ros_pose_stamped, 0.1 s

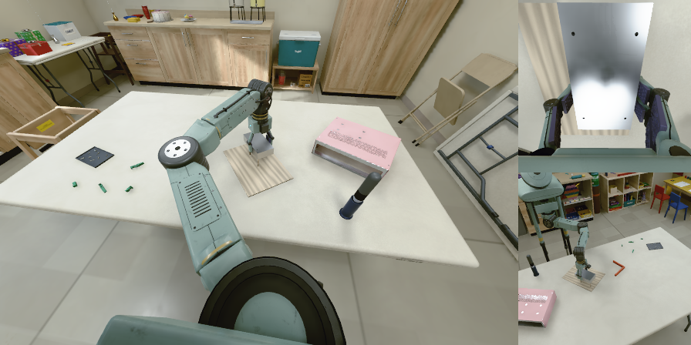R 838 89 75, 0 0 -100, 57 -82 0, 80. Base. Camera 234 11 587, 65 9 -75, 13 -99 0
pose: {position: {x: 0.8377, y: 0.0889, z: 0.0749}, orientation: {x: -0.955, y: -0.296, z: 0.002, w: 0.000}}
gripper: {position: 0.0803}
base: {forward: 0.0000, left: 0.0000, turn_left: 0.000}

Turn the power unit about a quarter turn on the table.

pose: {position: {x: 0.8367, y: 0.0888, z: 0.0739}, orientation: {x: -0.955, y: -0.296, z: 0.002, w: 0.000}}
gripper: {position: 0.1004}
base: {forward: 0.0002, left: -0.0001, turn_left: 0.000}
